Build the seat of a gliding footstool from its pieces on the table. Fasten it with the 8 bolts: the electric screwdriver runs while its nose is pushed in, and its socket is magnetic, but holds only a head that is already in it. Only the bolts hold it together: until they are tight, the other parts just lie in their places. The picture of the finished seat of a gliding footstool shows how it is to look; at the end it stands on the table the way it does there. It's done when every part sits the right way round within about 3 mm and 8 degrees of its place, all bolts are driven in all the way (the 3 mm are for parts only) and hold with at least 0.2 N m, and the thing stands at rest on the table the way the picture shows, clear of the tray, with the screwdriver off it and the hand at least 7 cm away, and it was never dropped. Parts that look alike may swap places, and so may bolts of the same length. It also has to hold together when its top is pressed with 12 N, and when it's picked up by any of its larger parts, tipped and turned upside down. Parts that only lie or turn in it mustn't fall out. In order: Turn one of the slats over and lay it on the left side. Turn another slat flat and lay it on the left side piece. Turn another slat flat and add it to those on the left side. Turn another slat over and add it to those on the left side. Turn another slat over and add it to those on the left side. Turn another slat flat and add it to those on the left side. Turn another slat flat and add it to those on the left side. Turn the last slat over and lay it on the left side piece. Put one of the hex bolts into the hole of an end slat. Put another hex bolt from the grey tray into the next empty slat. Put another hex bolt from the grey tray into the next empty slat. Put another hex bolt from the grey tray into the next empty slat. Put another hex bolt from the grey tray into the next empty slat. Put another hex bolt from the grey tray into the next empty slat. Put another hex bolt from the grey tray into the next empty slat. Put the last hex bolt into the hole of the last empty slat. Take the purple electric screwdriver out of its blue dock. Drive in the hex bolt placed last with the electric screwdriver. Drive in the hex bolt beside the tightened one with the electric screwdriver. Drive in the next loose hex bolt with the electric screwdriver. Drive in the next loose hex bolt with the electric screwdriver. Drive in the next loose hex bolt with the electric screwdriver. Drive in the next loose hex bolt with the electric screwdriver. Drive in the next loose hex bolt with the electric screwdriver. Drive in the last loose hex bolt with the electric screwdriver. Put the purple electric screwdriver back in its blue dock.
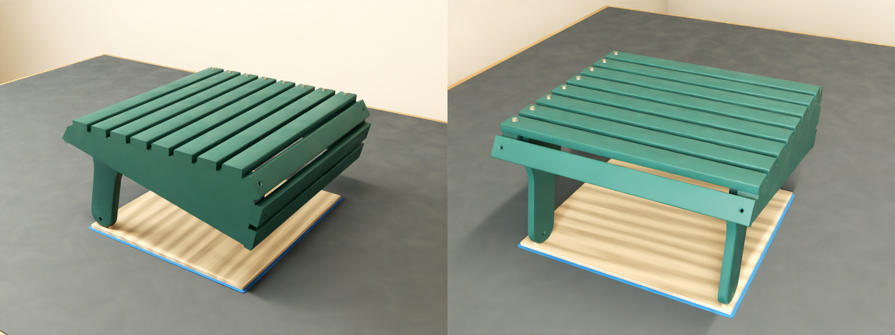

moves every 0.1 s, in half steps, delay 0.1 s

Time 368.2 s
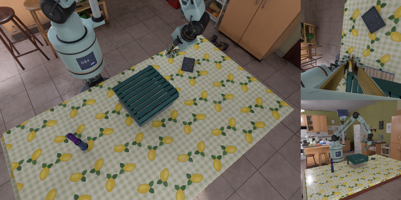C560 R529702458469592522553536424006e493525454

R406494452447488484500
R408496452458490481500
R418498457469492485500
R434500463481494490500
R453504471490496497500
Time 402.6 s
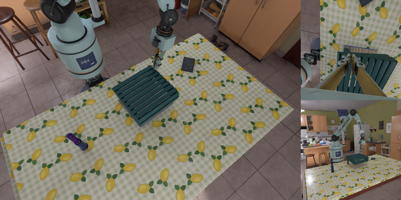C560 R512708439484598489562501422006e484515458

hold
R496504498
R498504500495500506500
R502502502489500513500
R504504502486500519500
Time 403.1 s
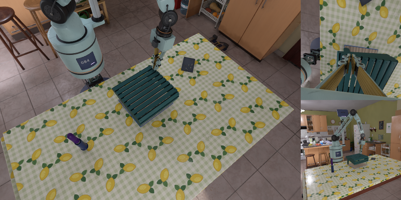C560 R512709439483598488562501422006e485516459

R504504502484500518500
R506504503484500516500
R506506505484500516500
R506506505486500517500
R506506505486500517500
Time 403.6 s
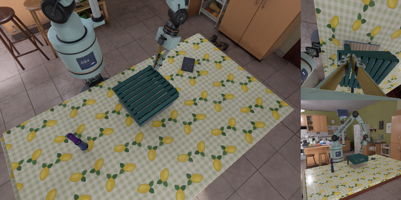C560 R513710440466590474562501421006e497526468

R504504502489500511500
R504502504493498505500
R502500502498498502500
hold
hold
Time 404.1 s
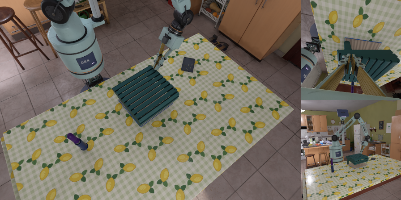C560 R514711440459585468562501421006e501531472

hold
hold
R502502502
R502504502
R502504502500500500514
hold
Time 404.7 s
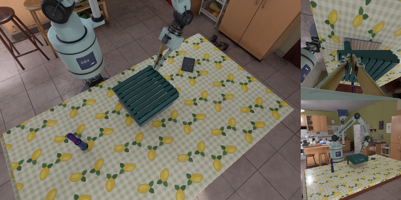C560 R514711440459585468562501421006e501531472

hold
hold
R500500500
hold
hold
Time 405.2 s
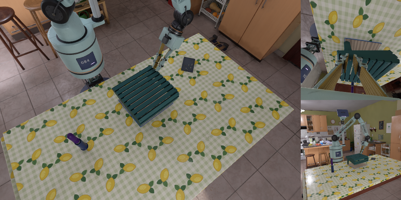C560 R514711441459585468562501421021e501531472

hold
hold
hold
hold
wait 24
R504494502
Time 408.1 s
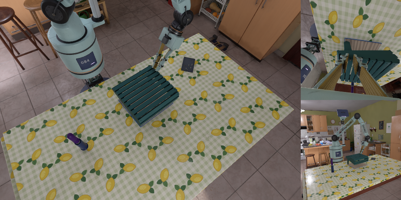C560 R514711441459586468562501421020e501531472

R510484505
R531490515508500503500
R552510524515500508500
R566526525529502513500
R568532527544502517500
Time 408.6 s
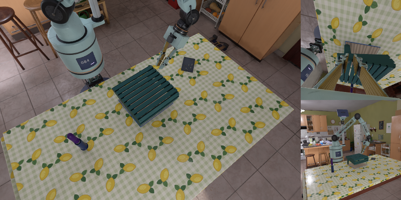C560 R524711446454586478562513422020e505536470

R570534523557502512500
R572538526564504505500
R570538527567504495500
R570542525568506485500
R566542525567508475500
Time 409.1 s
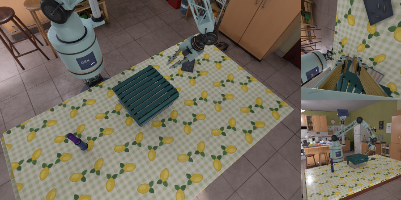C560 R541720452449584520560551438020e514552454

R562542525562510466500
R562540527555512457500
R566540527550514449500
R561538529542516446500
R558534526532518443500
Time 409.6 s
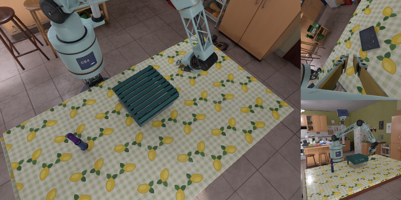C560 R560732461482574564577551463020e516570429

R550532525522520444500
R546532523514520447500
R546532523507520450500
R546532525501520454500
R544532525496518457500
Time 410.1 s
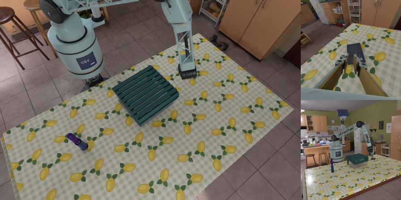C560 R573741468523565572588518455020e516575423

R544530523493516467500
R544528521494512477500
R533524515
R517522508498504496500
R508512503
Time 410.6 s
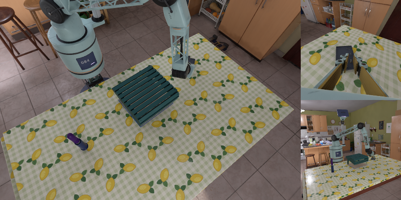C560 R582748473539562568586501449020e520582427

R502504502
hold
hold
hold
hold
hold
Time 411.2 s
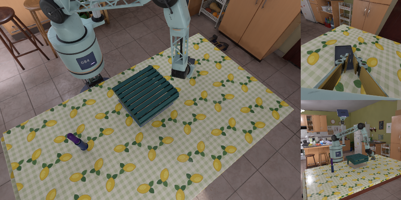C560 R582749473540562567586501448020e520582427

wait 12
R500500500500500500492
R502508500
R502516502500502500500
R500518502
R500516502
R500512500
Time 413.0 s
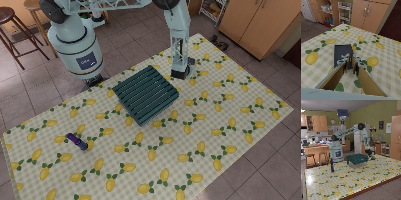C560 R582752474541562567585501448012e521585427

R500508500
R500502500
hold
hold
hold
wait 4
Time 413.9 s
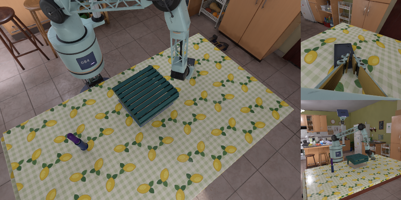C560 R582753474541562567585501447012e522586427

hold
hold
hold
hold
R500502500500500500488
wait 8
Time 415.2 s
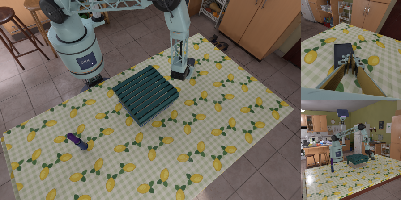C560 R582753474541562567585501447006e522586427

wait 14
R500496500
R498482500
R496462500498500500500
R494438495496500504500
R491422493493502507500
R488412495487504513500
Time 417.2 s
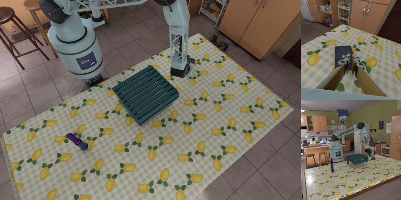C560 R581743473541564565584500446006e517572430

R486410495482504516500
R485406492480504522500
R479406488478506522500
R467408485475506524500
R454416475475508524500
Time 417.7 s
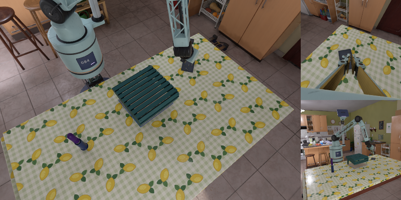C560 R576718471534579551580503441006e502539443

R441430464475508526500
R432446457475508526500
R428466454475508526500
R430480454475506526500
R431490453475506526500
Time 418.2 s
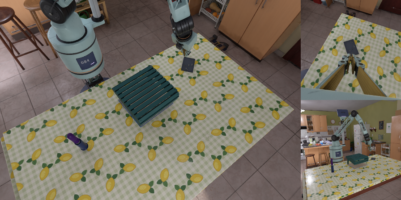C560 R559703460521593530574505433006e487519451

R429496450475508526500
R429500450473508523500
R428502454473508523500
R426502454473508525500
R423502448473508527500
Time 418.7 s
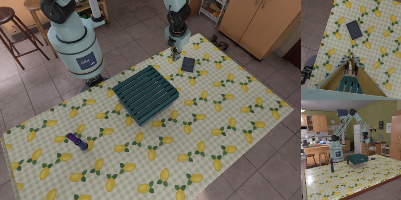C560 R540702448505599510568504427006e481514454

R421500444473508527500
R421498444473508523500
R425498448476506520500
R436502457482504514500
R451506467489502511500
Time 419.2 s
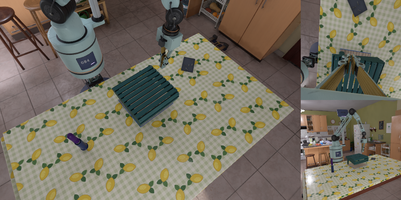C560 R519701433488599492563501422006e479512454

R468512479
R481516488
R492512495
hold
R500500500
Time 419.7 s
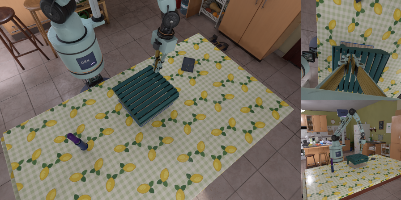C560 R513704429484598489562501422006e480513453

hold
hold
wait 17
R502500502
R511504509
R521510514
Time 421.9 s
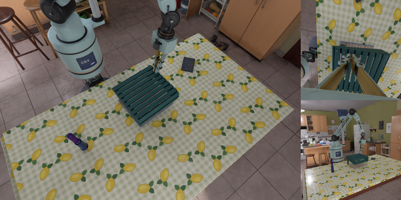C560 R514704430484598488562501422006e481514453

R521514514
R515514512
R507512507
R504510502
R502506500
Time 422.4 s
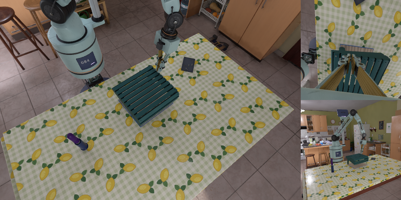C560 R518708433484598488562501422006e485517455

R500502500
R498502498
R496502498
R496504498
R496504498
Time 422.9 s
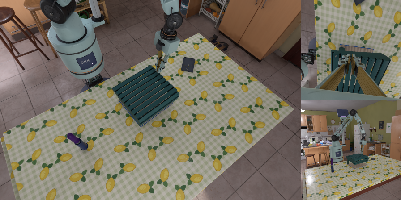C560 R517708432484598488562501422006e485517454

R498506500495500506500
R502506502491500513500
R504506504486500519500
R506506503484500518500
R506504505484500516500
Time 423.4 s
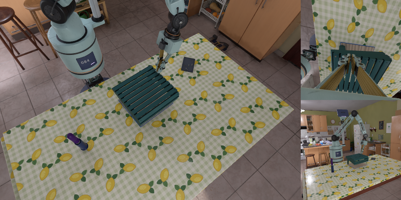C560 R518709433472594480562502421006e492523459

R504506502484500514500
R504504504484498514500
R504506504486498515500
R504504502491500511500
R502504500493500507500
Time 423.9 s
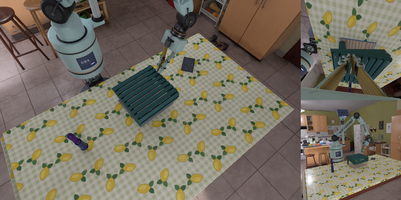C560 R519710434460587470562501421006e501531466

hold
hold
R500500500
hold
hold
hold
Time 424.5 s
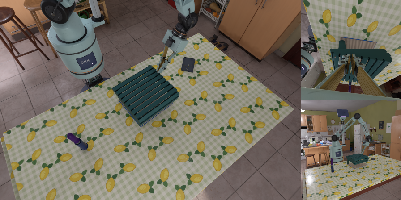C560 R519710434459586468562500421006e502532467

R500504500
R500506500500500500514
hold
hold
hold
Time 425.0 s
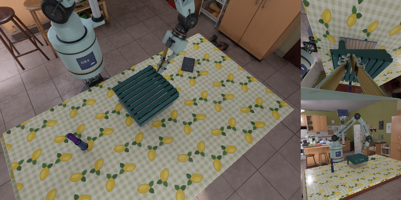C560 R519711434459585468562500421014e502533467

hold
R500500500
hold
hold
hold
hold
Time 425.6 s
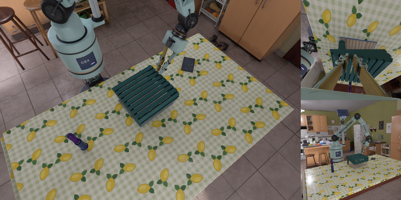C560 R519711434459586468562500421020e502533467

hold
hold
hold
hold
hold
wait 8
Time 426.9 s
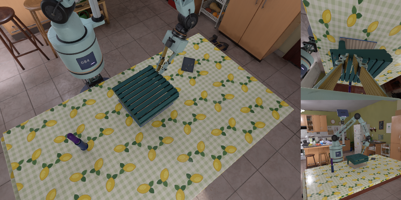C560 R519711434459586468562500421020e502533467

hold
hold
hold
hold
hold
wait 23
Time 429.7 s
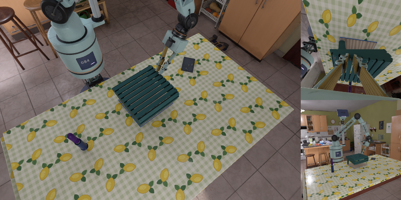C560 R519711434459586468562500421020e502533467

hold
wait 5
R506490505
R513482509500496502500
R528492519503482506500
R541512528507468513500
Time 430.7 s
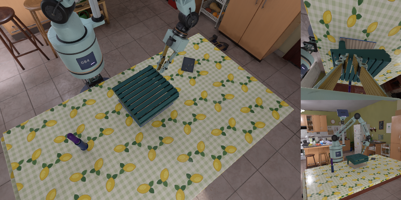C560 R521709435459585467564501423020e502532470

R545522531508454519500
R535522528508444521500
R530518523510440521500
R526518523510438523500
R526518521510440523500
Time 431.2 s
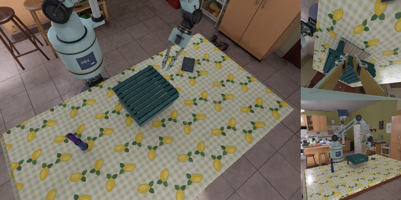C560 R531714442461581456590522462020e510541482

R526518523509440525500
R526518521507442527500
R526518523507442527500
R526516523507442527500
R524516521507442527500
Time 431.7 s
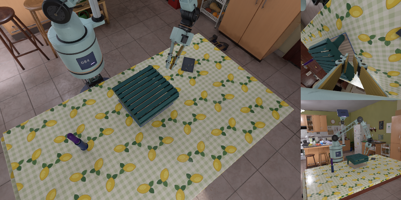C560 R538718447468577444589545511020e513547491

R524516521505442529500
R524514521505442531500
R526516521503442530500
R524518519503444530500
R524518521503444532500
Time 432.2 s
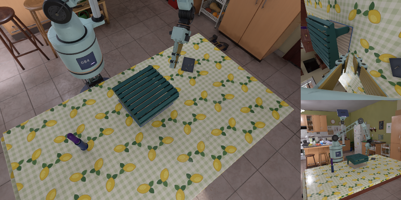C560 R546723453481572433548566558020e516554504

R526518521501444532500
R524518523499444532500
R522518522499444532500
R522518520498446534500
R522518518496446534500
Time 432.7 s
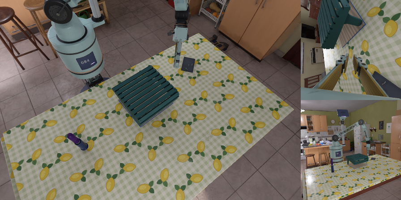C560 R553728459495568427489572568020e518560513

R522518518494446534500
R522518520494446534500
R524518523494446536500
R524518521492446535500
R524518519490446535500
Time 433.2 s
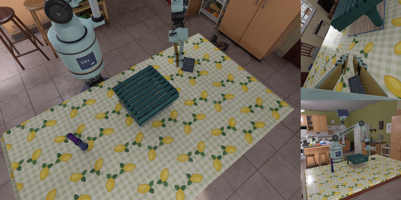C560 R560733465510565425435562545020e519565521

R524520517490446535500
R524518517488446535500
R522518516488446533500
R522518518487446533500
R522518518487448533500
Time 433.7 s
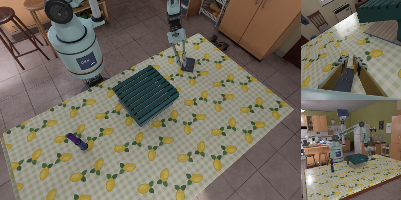C560 R566738470526563427407535497020e520570525

R526518521485448533500
R528520521483450532500
R530524523485458527500
R532526523490468519500
R526526519495480510500
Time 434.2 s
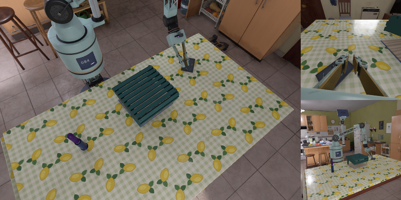C560 R573745476538562431411503454020e522576528

R519522512
R508514503500496500500
hold
R500500500
hold
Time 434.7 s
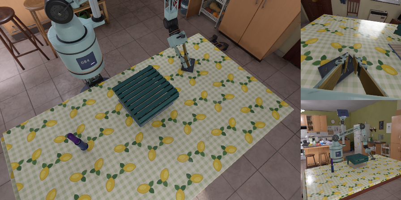C560 R577749478541562433415499448020e523580529

hold
hold
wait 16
R500506498500500500492
R500514498
R502518498
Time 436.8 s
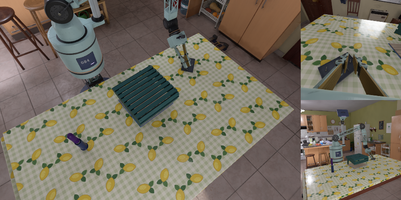C560 R577750478541562433415500448013e523581529

R502514500
R500512500
R500510500
R500508498
hold
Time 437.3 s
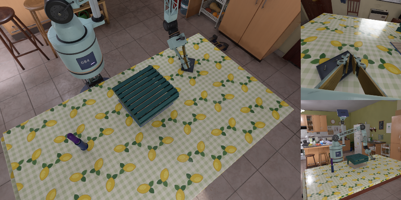C560 R577753478541562433415500448012e524584529

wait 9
R500502500500500500494
R500502500500500500494
R500502500500500500494
hold
hold
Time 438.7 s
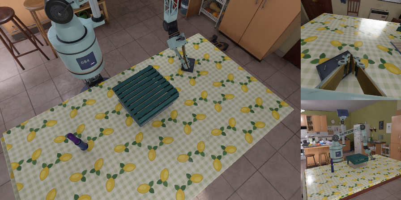C560 R577753478542561433415500448006e524584529

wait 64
R500498500
R498484498
R498464498502504498500
R496442496509518493500
R495426493514532485500
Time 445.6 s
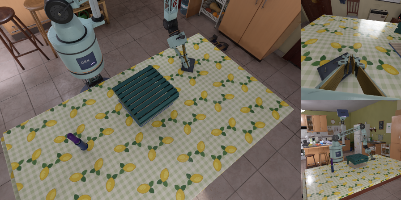C560 R577746477540562433412504452006e522577528

R495426491516544478500
R495434493519554474500
R497444494519560472500
R499446494519562470500
R499448492517562468500
